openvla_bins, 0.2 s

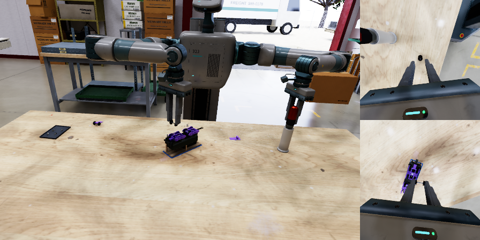R -25 -2 916, -4 90 44, -78 -30 55, 32. L 523 -1 1057, -4 90 43, -24 -43 87, 35. Base. Camera 527, 4 -90 -44

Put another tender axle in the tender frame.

141 137 121 127 151 139 54 128 128 128 128 128 128 69 128 128 128
